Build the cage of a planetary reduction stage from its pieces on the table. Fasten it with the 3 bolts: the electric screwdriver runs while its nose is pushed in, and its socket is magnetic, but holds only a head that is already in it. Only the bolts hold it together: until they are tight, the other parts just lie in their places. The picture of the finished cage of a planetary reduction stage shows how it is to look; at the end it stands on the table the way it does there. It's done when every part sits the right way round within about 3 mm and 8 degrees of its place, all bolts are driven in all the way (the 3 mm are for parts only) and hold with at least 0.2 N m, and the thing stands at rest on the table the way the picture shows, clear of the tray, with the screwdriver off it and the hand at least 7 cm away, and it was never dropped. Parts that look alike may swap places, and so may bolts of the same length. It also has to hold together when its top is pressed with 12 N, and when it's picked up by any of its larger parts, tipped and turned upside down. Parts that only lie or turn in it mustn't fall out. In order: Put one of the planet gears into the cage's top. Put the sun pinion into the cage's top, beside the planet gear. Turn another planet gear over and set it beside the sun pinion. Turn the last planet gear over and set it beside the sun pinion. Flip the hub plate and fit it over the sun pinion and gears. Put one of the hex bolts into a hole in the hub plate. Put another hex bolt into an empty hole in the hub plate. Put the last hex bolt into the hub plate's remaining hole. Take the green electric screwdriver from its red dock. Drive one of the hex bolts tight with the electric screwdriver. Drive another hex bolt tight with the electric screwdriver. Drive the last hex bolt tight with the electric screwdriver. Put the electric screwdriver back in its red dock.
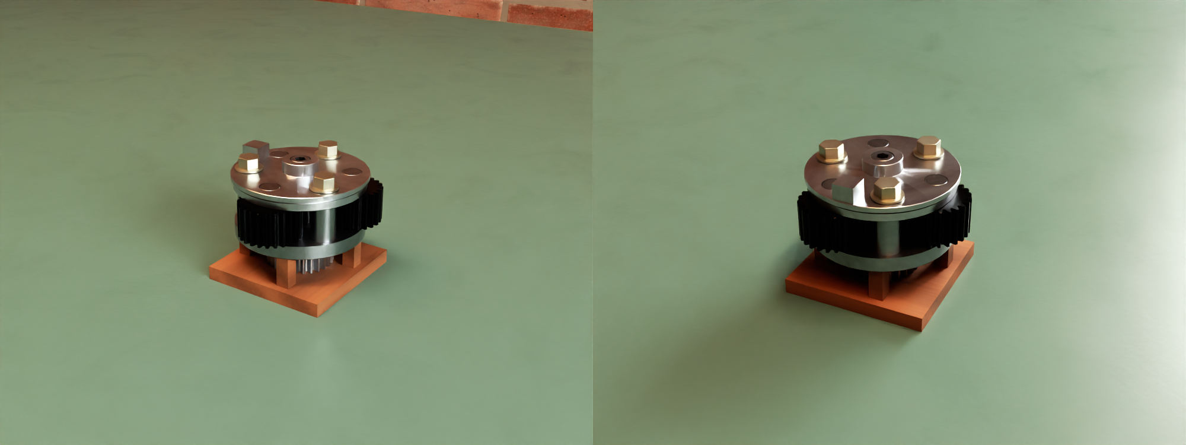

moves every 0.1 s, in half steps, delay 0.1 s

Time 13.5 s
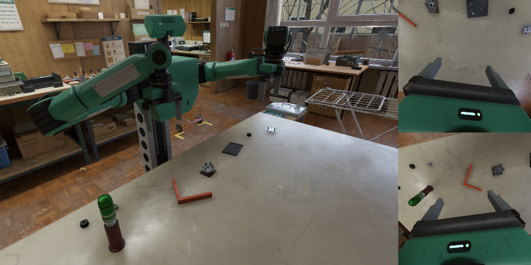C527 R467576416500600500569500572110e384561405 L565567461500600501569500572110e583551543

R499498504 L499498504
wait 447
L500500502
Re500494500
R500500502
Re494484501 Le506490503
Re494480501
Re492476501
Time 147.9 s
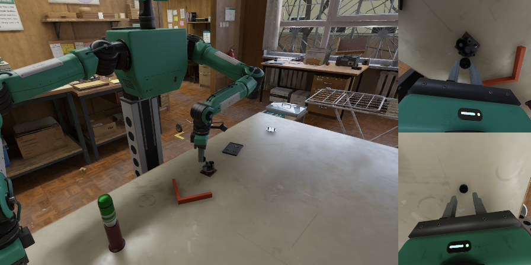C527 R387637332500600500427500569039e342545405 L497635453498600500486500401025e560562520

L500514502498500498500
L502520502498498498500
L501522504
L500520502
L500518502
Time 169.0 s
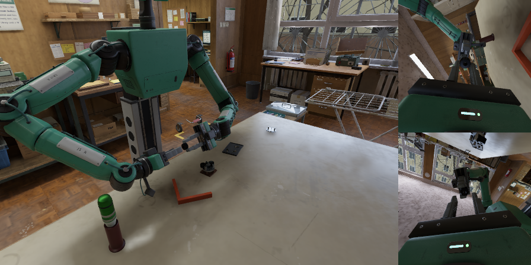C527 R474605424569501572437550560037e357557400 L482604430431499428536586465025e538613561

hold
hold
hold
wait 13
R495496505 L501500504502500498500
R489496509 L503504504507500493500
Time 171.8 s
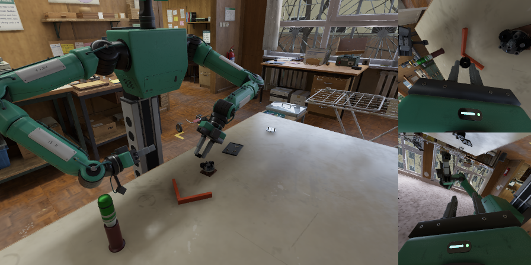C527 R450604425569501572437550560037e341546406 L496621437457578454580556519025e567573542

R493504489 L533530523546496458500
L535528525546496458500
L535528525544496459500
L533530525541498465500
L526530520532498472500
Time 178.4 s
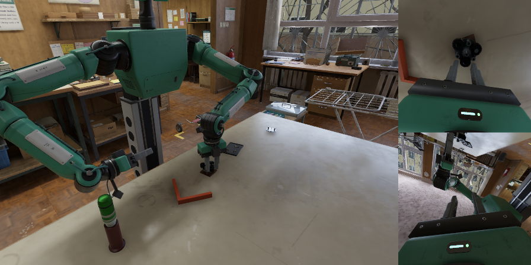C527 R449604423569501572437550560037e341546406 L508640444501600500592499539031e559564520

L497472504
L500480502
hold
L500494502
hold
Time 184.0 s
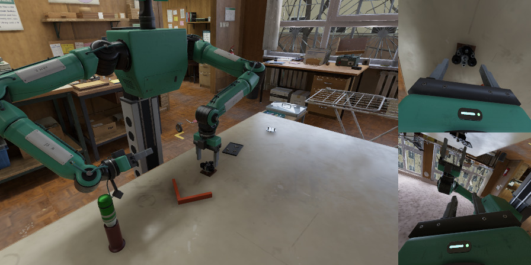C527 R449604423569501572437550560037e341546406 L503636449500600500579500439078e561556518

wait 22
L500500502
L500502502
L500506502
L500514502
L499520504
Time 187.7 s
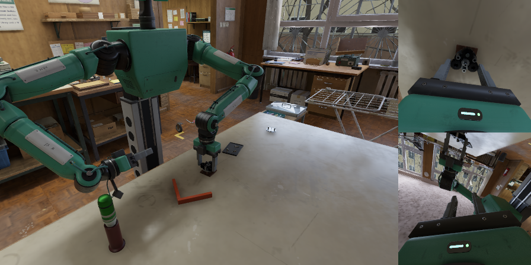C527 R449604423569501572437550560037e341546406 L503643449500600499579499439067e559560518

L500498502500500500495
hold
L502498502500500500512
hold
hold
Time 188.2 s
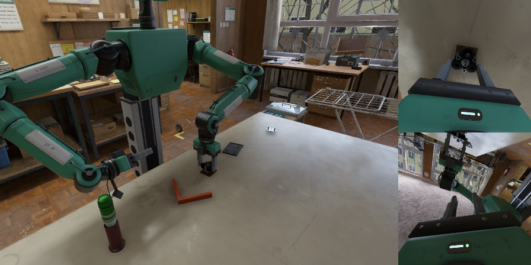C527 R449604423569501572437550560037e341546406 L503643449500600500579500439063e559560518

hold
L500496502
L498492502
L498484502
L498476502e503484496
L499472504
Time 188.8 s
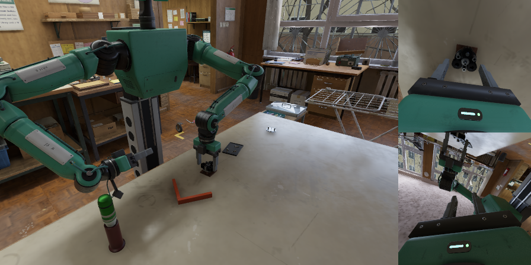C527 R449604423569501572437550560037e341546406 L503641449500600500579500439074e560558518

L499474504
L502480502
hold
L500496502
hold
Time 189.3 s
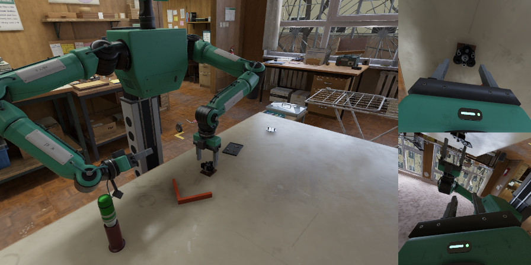C527 R449604423569501572437550560037e341546406 L503636449500600500579500439074e560556518

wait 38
L500498502500500500460
L502496502500496500500
L502490500500490500500
L502482498500478502500
L504474499500466502500
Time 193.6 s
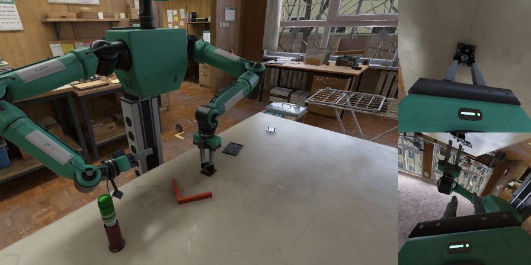C527 R449604423569501572437550560037e341546406 L503635449500600500582500443034e561556518

L506466497500454500500
L507462495500446500500e502486498
L507468493500440500500
L507484493500440500500
L507504493500440500500
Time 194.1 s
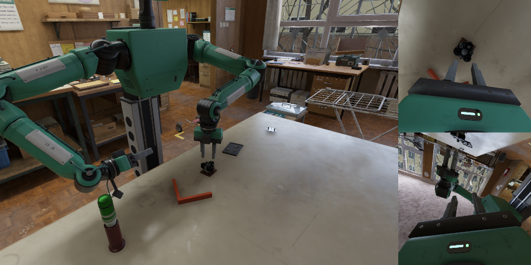C527 R449604423569501572437550560037e341546406 L504628447500600500598500479034e561554519

L509522493500442500500
L509530495500448500500
L506528497500454500500e492520499
L504522499500466500500
L502514500498478500500
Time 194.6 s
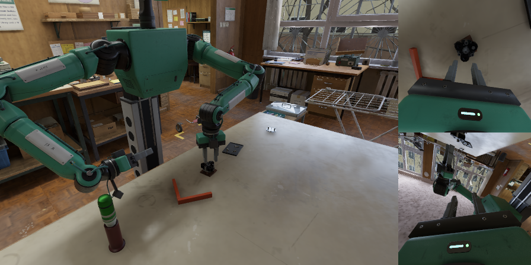C527 R449604423569501572437550560037e341546406 L506634445500600500595500532034e560560519

L502506502498490500500
hold
hold
L500498502500500500500
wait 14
L500500502500500500497
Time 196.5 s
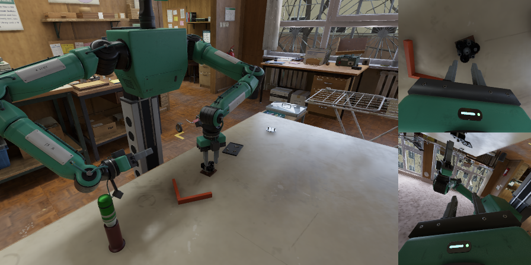C527 R449604423569501572437550560037e341546406 L507635445500600500592500538034e560561520

L500504502500500500507
L500510502
L500516502
L498524502
L498526502
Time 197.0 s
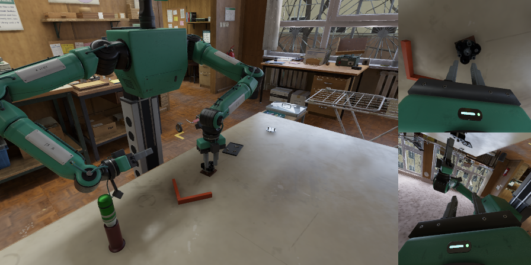C527 R449604423569501572437550560037e341546406 L507638445500600500592500538031e559562519

L500522502
L502516502
L502510502
hold
hold
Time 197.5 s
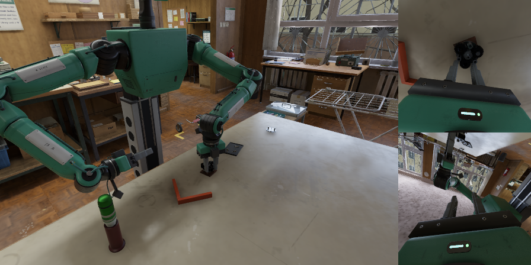C527 R449604423569501572437550560037e341546406 L507643445500600500592500538031e558565520

L500498502500500500469
hold
hold
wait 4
L502498500
L502498498
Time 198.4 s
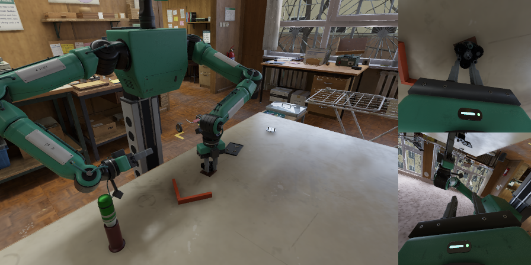C527 R449604423569501572437550560037e341546406 L507643445500600500592500538025e558565519

L503498496
hold
L500492500
L498486502
L500474502
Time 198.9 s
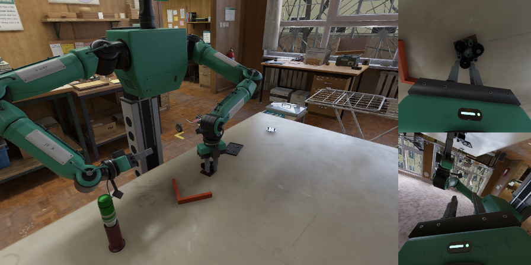C527 R449604423569501572437550560037e341546406 L507642443500600500592500539025e557565519

L502464502
L502466502e507478495
L500474502
L500484502
L500492502
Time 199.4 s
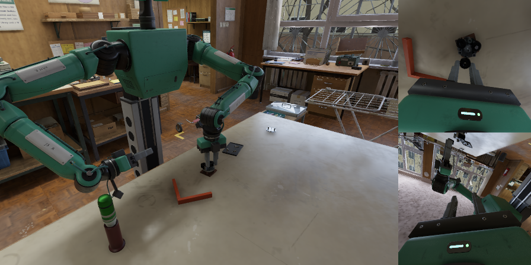C527 R449604423569501572437550560037e341546406 L507635443500600500592500538025e559560519

hold
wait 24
L500498502500498500500
L502498500500492500500
L503498496500480500500
L505498491498464498500
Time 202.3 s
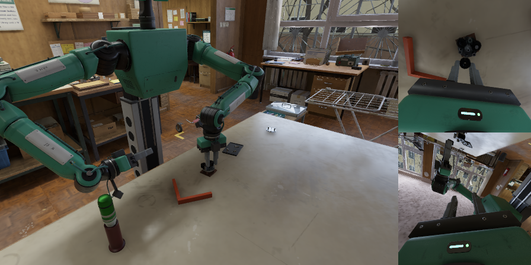C527 R449604423569501572437550560037e341546406 L507635443500600500591500542025e559561518

L508498487498452498500
L510498485500444500500
L512496483500440500500e489508492
L513496482498436500500
L513496482498432500500
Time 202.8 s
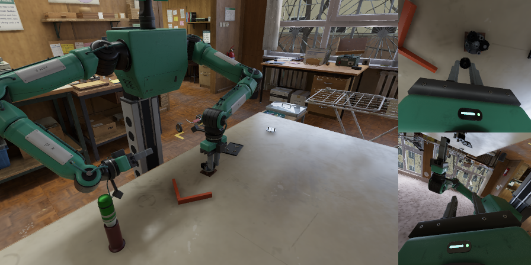C527 R449604423569501572437550560037e341546406 L510635439500600501566499575025e557563518

L512500483500432500500
L512500485500434500500e489508490
L512508485498440498500
L510516487498452498500
L505534493500466500500
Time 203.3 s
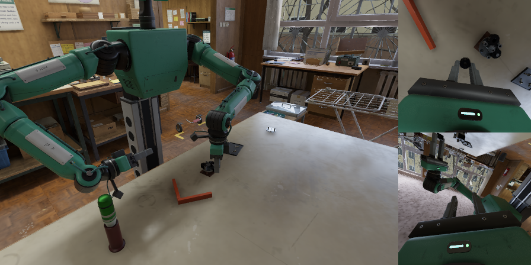C527 R449604423569501572437550560037e341546406 L513636434501600501508499600025e554567516

L503544496500480500500
L500546500498492500500
L500538502
L499526504
L499516504
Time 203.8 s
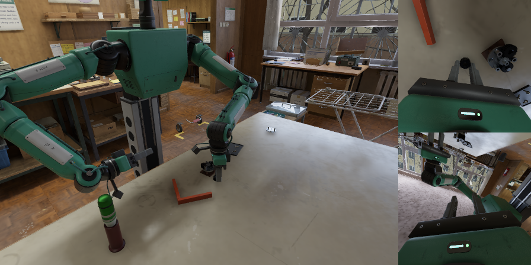C527 R449604423569501572437550560037e341546406 L514647433501600500496500600025e551573516

L500510502500500500500
L500504500500500500514
L500500500500500500512
L500498502
hold
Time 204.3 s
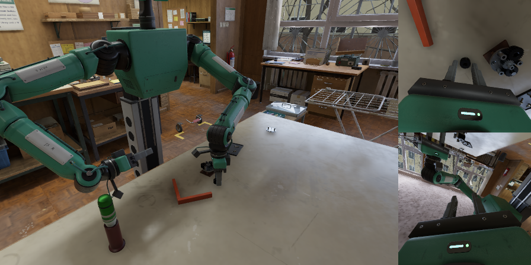C527 R449604423569501572437550560037e341546406 L514649433501600501496499600037e550574516

L499498504500502500500
L500498502500512500500
L500498502500524500500e501490492
L500496500500540500500
L500498500500556500500
L498496498500572500500
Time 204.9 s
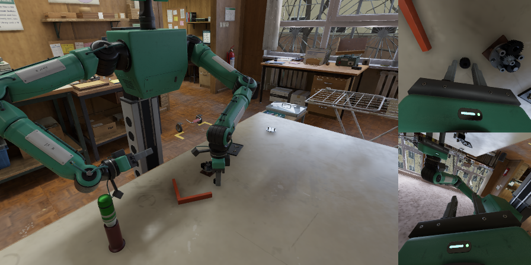C527 R449604423569501572437550560037e341546406 L514649432501600501518499598037e550572515

L498498500500582500500e499482490
L498498500500584500500
L498500500500580500500
L496498499500584500500
L496498499500586502500e499484490
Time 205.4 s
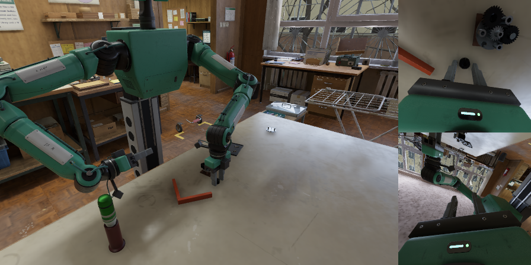C527 R449604423569501572437550560037e341546406 L513649432501600500578499562037e551568513

L496498501500588500500
L496498501500586500500
L494498501500582500500
L496498501500582500500e497488492
L496498503500582500500
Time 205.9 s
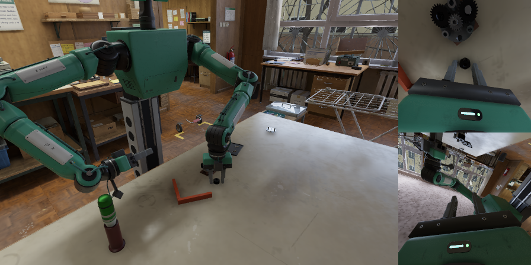C527 R449604423569501572437550560037e341546406 L512649431500600499600500490037e551565511

L495498505500582500500
L497498506500574500500e499490494
L499498504500562500500
L497498504500544500500
L497500504500528500500
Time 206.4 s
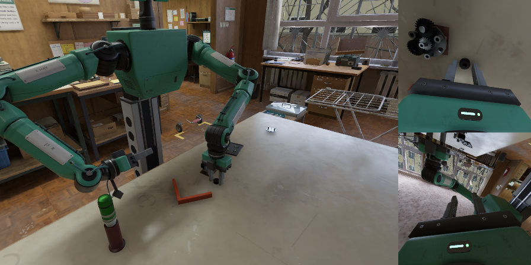C527 R449604423569501572437550560037e341546406 L511649432500600500574500432037e551562510

L497498504
hold
hold
hold
hold
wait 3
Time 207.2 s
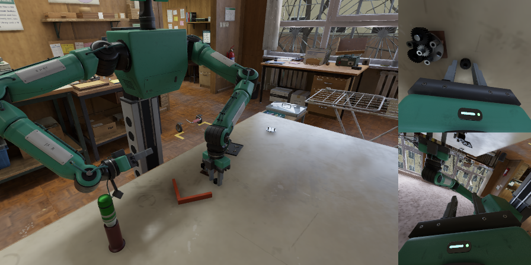C527 R449604423569501572437550560037e341546406 L511649432499600500568500427037e551562510

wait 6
L500498502500500500503
L500498502500504500500
L500498500500508500496
L500498500498510500500
L500496500498512500500
L500496502500512500500
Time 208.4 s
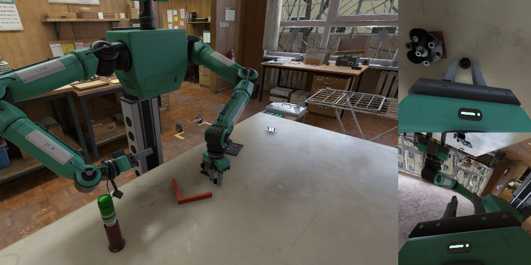C527 R449604423569501572437550560037e341546406 L511649432499600499564500423035e551562510

L500498502500510500500
hold
hold
L499498504500500500465
hold
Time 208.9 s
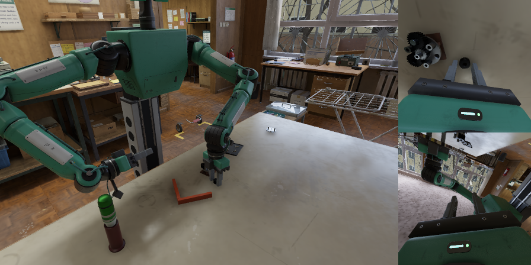C527 R449604423569501572437550560037e341546406 L511649431499600499559500419035e551562510

hold
hold
L500496502
L500490502
L500482502
L500470502e503480496
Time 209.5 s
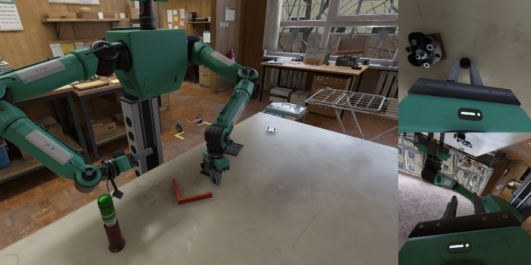C527 R449604423569501572437550560037e341546406 L511648432499600500559500419025e551561510

L500458500
L500450502
L499452504
L499460504
L499472504
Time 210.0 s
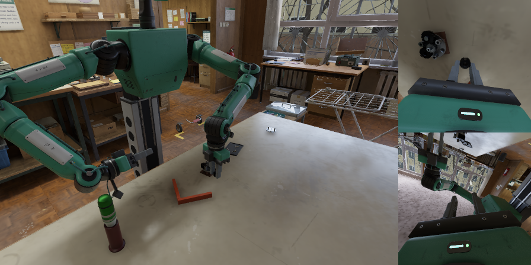C527 R449605423569501572437550560037e341546406 L511639431500600499559500419025e554556510

L499486504
hold
hold
hold
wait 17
L499498504500498500500
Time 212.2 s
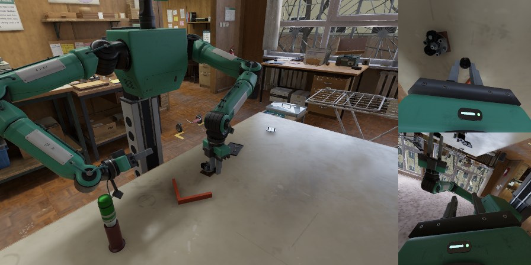C527 R449604423569501572437550560037e341546406 L511635432499600500559500419025e554554511

L499496506500492500500
L499496508500484500500
L498494512500472500500
L498492516500460500500e505498505
L498490518500450500500
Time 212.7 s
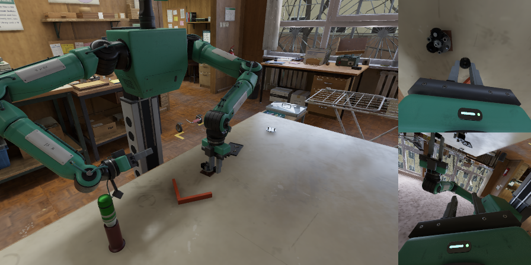C527 R449604423569501572437550560037e341546406 L510635433500600500571500430025e555554511

L495490520500444500500
L495490524500440500500
L497490526500438500500e511502512
L495490526500434500500
L495490526500434500500
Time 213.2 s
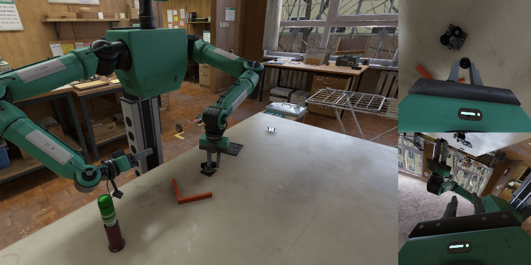C527 R449604423569501572437550560037e341546406 L509633439500600500598500481025e558555515

L497490524500436500500
L497494522500440500500
L495500520500448500500e503508508
L496506518500456500500
L498510514500470500500
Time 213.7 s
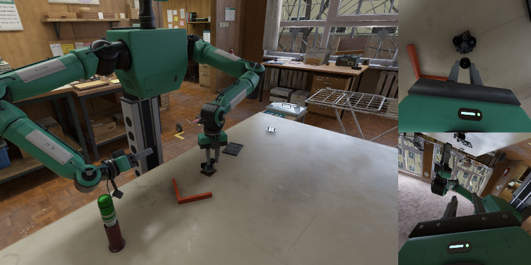C527 R449604423569501572437550560037e341546406 L508632444501600500595499531025e560557518

L499512510500482500500
L499512506
L497508504
L498502502498500500500
hold
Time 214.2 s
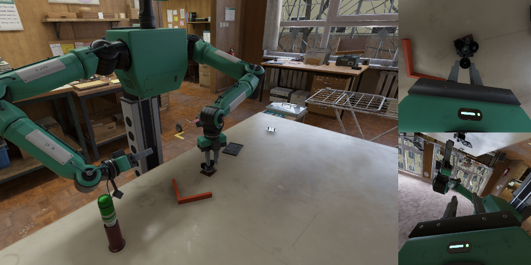C527 R449604423569501572437550560037e341546406 L508635444501600500592499538025e560559519

hold
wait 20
L500500502
L500504502
L502510502
L502516502
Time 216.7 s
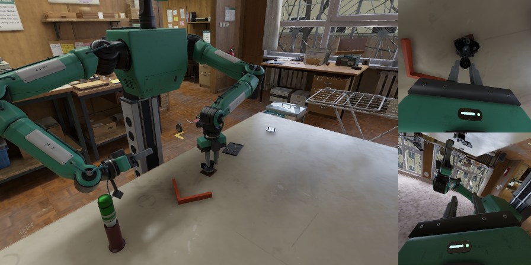C527 R449604423569501572437550560037e341546406 L508636444501600499592499538025e560560519

L502520502
L500520502
L498518502
L497516504
L499512504
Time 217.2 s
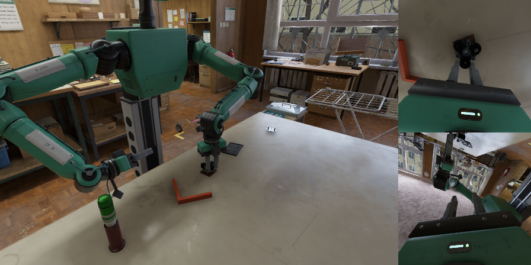C527 R449604423569501572437550560037e341546406 L508642444501600499592499538025e558563519

L499506504
L500502502
L500500502
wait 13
L499498504
L501498504
L501498504
